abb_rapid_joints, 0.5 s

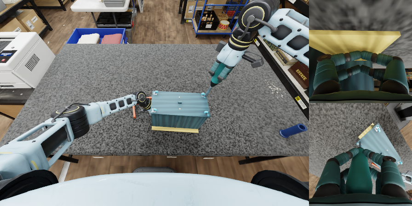R joints 88 57 -78 103 -89 99 91, 474 -254 1097, 2 1 -100, -70 71 0, 7, tips 22 -11 128, 19 12 129, -19 6 127, -19 -9 128. L joints 50 13 -87 55 -76 41 17, 465 -61 773, -4 -66 -75, 100 -6 0, 0, tips 19 6 106, 19 -5 106, -19 -6 108, -19 6 108. Torso joints 773. Base. Head 0 58. Camera 120 -2 1459, 53 0 -85, 0 -100 0
T_ROB_R: MoveAbsJ [88.3,57.1,-78.0,103.1,-88.8,99.4,91.4], vmax, fine, tool0;
T_ROB_R: g_MoveTo 7.0;
T_ROB_R: Set_thumb [21.7,-10.9,128.2];
T_ROB_R: Set_index [18.6,12.3,128.8];
T_ROB_R: Set_middle [-18.6,5.9,127.3];
T_ROB_R: Set_ring [-18.6,-8.6,128.2];
T_ROB_L: MoveAbsJ [49.5,12.9,-86.6,55.5,-76.2,41.0,16.5], vmax, fine, tool0;
T_ROB_L: g_MoveTo 0.0;
T_ROB_L: Set_thumb [18.5,6.2,106.2];
T_ROB_L: Set_index [18.6,-5.2,106.1];
T_ROB_L: Set_middle [-18.6,-6.0,107.5];
T_ROB_L: Set_ring [-18.6,5.9,107.6];
Set_torso [773.2];
Set_base [0.0,0.0,0.0];
Set_head [0.1,58.1];

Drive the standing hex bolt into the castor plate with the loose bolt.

T_ROB_R: MoveAbsJ [88.0,56.8,-78.3,102.7,-89.0,99.2,91.2], vmax, fine, tool0;
T_ROB_R: g_MoveTo 0.0;
T_ROB_R: Set_thumb [18.9,9.7,116.9];
T_ROB_R: Set_index [18.6,-20.9,106.9];
T_ROB_R: Set_middle [-18.6,-20.6,107.3];
T_ROB_R: Set_ring [-18.6,20.6,107.6];
T_ROB_L: MoveAbsJ [48.8,12.5,-86.0,54.1,-75.4,41.2,14.8], vmax, fine, tool0;
T_ROB_L: Set_thumb [18.6,4.3,106.3];
T_ROB_L: Set_index [18.6,-1.2,104.8];
T_ROB_L: Set_middle [-18.6,-2.1,105.0];
T_ROB_L: Set_ring [-18.6,2.3,104.8];
Set_torso [772.3];
Set_base [0.0,-0.1,0.0];
